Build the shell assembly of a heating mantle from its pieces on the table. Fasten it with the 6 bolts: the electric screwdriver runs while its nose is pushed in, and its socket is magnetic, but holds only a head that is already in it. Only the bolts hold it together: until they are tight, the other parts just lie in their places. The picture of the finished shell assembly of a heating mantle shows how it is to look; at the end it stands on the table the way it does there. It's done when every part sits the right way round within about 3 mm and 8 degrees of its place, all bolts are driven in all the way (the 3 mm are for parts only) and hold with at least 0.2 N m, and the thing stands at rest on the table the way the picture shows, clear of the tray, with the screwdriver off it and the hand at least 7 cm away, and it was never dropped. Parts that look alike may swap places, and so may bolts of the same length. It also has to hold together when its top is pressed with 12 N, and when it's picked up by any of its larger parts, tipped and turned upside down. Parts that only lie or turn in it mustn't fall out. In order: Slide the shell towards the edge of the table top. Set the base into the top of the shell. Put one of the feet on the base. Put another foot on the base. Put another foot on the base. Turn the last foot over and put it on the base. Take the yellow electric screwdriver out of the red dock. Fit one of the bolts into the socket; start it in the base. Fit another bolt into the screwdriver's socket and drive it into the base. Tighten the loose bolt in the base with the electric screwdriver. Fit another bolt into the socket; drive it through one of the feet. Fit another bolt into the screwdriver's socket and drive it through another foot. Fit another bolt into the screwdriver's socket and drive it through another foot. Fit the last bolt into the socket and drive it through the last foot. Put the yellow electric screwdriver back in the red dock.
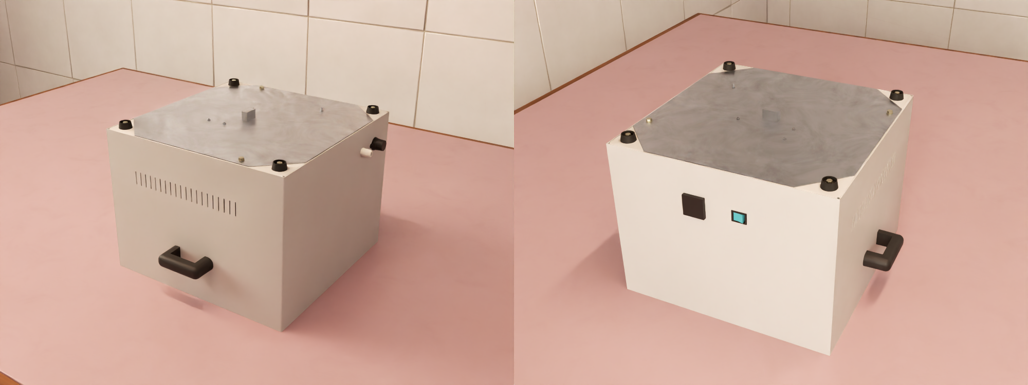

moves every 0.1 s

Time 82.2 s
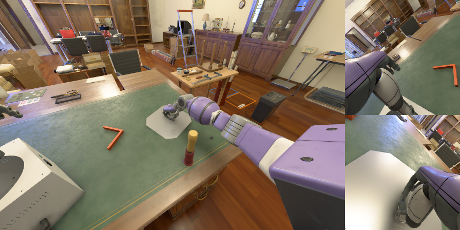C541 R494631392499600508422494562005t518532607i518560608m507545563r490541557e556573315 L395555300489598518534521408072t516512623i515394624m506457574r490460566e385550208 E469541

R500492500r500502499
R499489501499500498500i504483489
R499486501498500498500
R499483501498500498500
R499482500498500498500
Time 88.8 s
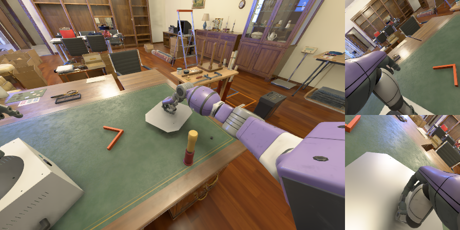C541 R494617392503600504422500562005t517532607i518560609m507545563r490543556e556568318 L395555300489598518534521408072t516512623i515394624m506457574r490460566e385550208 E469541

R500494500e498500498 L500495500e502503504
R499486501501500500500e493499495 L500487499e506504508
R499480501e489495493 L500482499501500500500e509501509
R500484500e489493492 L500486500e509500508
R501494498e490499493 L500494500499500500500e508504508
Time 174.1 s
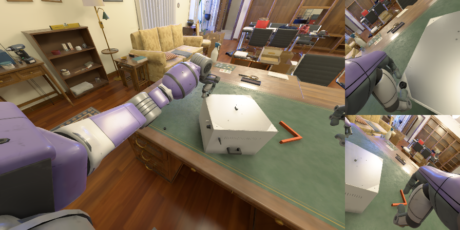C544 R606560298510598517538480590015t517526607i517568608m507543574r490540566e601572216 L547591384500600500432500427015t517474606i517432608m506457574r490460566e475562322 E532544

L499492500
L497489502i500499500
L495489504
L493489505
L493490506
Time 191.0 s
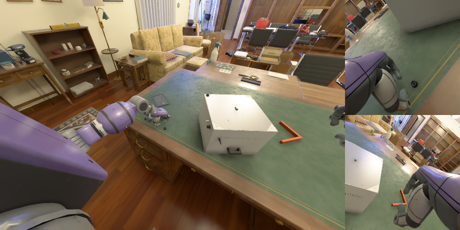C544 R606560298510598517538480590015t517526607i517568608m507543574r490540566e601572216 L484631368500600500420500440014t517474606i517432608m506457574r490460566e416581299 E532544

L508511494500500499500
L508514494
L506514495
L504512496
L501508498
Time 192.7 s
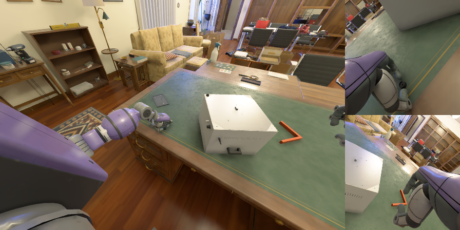C544 R606560298510598517538480590015t517526607i517568608m507543574r490540566e601571216 L487639365501600500420500440014t517474606i517432608m506457574r490460566e419584297 E532544

L500501500
hold
L500501500
L500501500
hold
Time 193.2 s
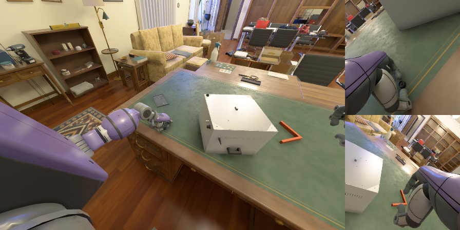C544 R606560298510598517538480590015t517526607i517568608m507543574r490540566e601572216 L487639365501600500420500440014t517474606i517432608m506457574r490460566e419584297 E532544

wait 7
Lt500495500i500505500
hold
Li501505500
Li501506500
Lt500499500i501506500
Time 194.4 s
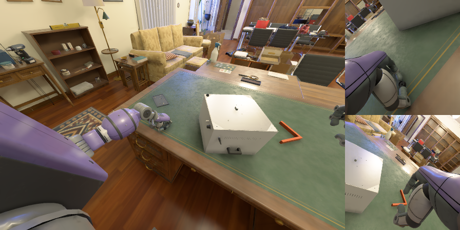C544 R606560298510598517538480590015t517526607i517568608m507543574r490540566e601572216 L487639365501600500420500440006t517469606i518439608m506457574r490460566e419584297 E532544

Lt500499500i500506500
Lt500497500i500506500
Lt500500499i500501499
Lt501498499i501503498m500500499r500500499
Lt501497498i501504497m500500497r500500497
hold
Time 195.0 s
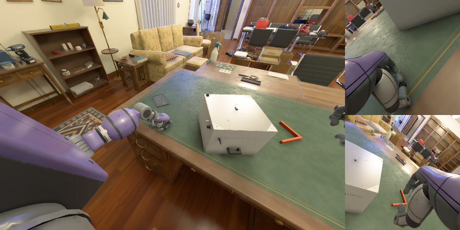C544 R606560298510598517538480590015t517526607i517568608m507543574r490540566e601572216 L487639365501600500420500440004t518468606i519442608m506457573r490460565e419584297 E532544

Lt500497498i501505497m500500497r500500497
Lm500500497r500500497
Lm500500497
Lm500500497r500500497
Lm500500497r500499497
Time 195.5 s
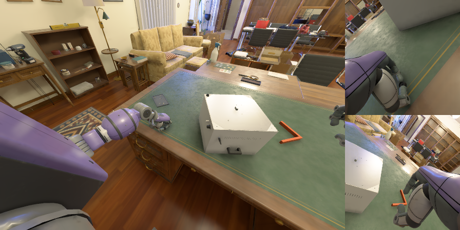C544 R606560298510598517538480590015t517526607i517568608m507543574r490540566e601572216 L487639365501600500420500440003t518467606i519442608m506457568r490460560e419584297 E532544

Lm500500497
hold
Lm500499498r500499499
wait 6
L501499500
L503491499500502500500
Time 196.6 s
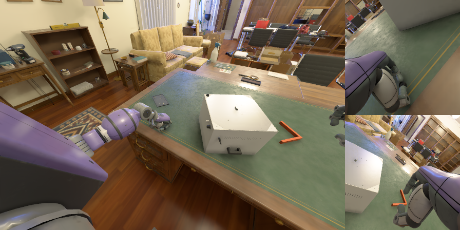C544 R606560298510598517538480590015t517526607i517568608m507543574r490540566e601572216 L487639365501600500420500440004t518467606i519441608m506456564r490458557e419584297 E532544

L506480497500504500500
L512471494501507500500
L518467491501510500500
L522468488500513500500
L524468487499514500500
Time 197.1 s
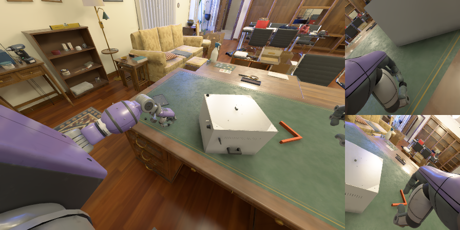C544 R606560298511598517538480590015t517526607i517568608m507543574r490540566e601572216 L494625361501600501412501452004t518467606i519442608m506456564r490458557e419581301 E532544

L525469487499514500500
L526468487500514500500
L526468486500514500500
L525469486500514500500
L526469486499514500500
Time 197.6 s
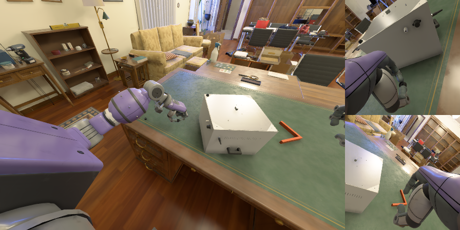C544 R606560298511598517538480590015t517526607i517568608m507543574r490540566e601571216 L508608354500600500403500476004t518467606i519442608m506456564r490458557e426577308 E532544

L526470486499514500500
L528470485500514500500t499498498
L528472485500514500500
L529472485500514500500
L529473485500514500500
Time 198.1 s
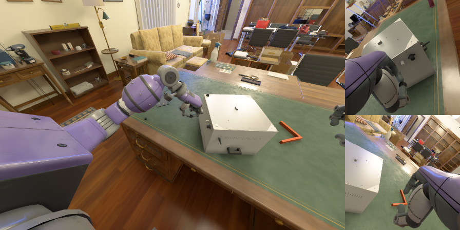C544 R606560298511598517538480590015t517526607i517568608m507543574r490540566e601571216 L522593346500600500400500502004t518467606i519442608m506456564r490458557e440573316 E533544

L529475484499514500500
L531475484499514499500
L532476484500514499500
L531478484500514500500
L531486483500514500500
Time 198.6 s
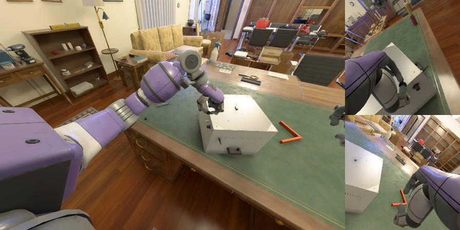C544 R606560298511598517538480590015t517526607i517568608m507543574r490540566e601571216 L538580338500600500404500527004t518467606i519442608m506456564r490458557e457568322 E532544

L529496484500513500500
L518509490500508500500
L506517496
L500514500
hold
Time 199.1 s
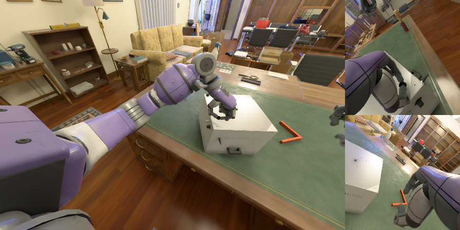C544 R606560298511598517538480590015t517526607i517568608m507543574r490540566e601572216 L546584333500600500408500539004t518467606i519442608m506456564r490458557e465568321 E532544

hold
hold
hold
L499500500
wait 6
Li501506497
hold
hold
hold
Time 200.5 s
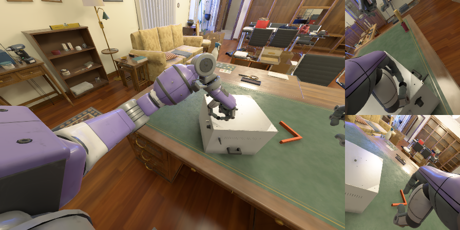C544 R606560298510598517538480590015t517526607i517568608m507543574r490540566e601572216 L546584333500600500408500539004t518467606i519442608m506456564r490458557e464568321 E532544

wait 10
L500503497
L499507493
L499511490
L499512491
L500512494
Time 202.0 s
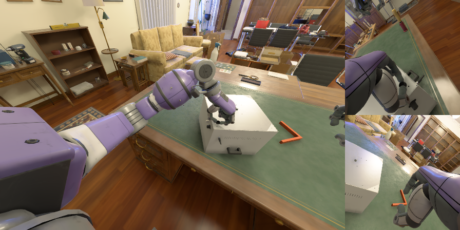C544 R606560298510598517538480590015t517526607i517568608m507543574r490540566e601572216 L545587330500600500408500539004t518467606i519442608m506456564r490458557e463571319 E532544

L500511497t500498499
L500507499
hold
hold
hold
hold
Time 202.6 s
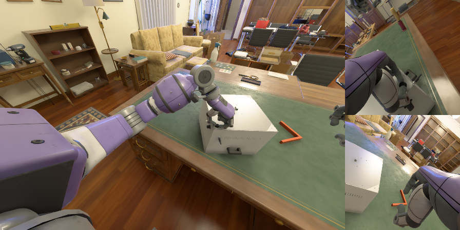C544 R606560298510598517538480590015t517526607i517568608m507543574r490540566e601572216 L545591329500600500408500539004t518467607i519442608m506456564r490458557e462573318 E532544

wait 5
L500501500
hold
hold
L500501500
hold
